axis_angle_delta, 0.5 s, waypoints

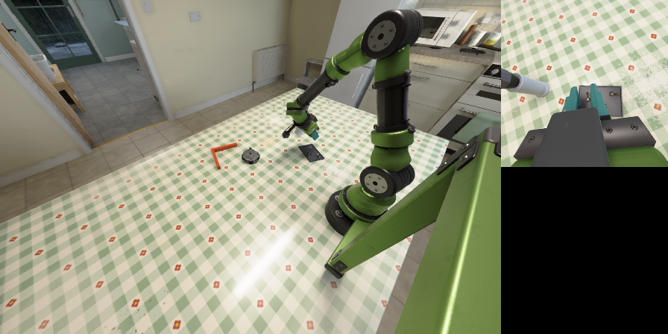R 305 -209 86, -18 -64 -75, -96 28 0, 24. Camera 38 445 547, 50 -47 -73, -69 -73 0

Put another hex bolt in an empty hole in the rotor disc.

position: 0.0 0.1 -6.4; rotation: -0.41 0.64 0.65 0.7
